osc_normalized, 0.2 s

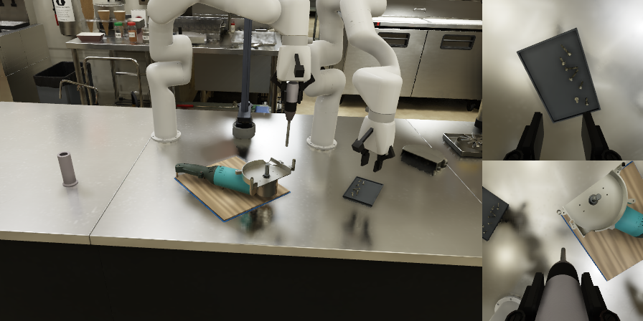R 358 158 304, 18 2 -98, 10 -100 0, 38. L 410 428 112, -1 2 -100, -76 -65 0, 40. Camera 1468 48 674, -88 -3 -48, -5 100 3

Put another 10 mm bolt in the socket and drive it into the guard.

[0.000, 0.000, 0.000, 0.000, 0.000, 0.000, 1.00, -0.007, -0.003, -0.010, 0.023, 0.001, 0.217, 0.67]
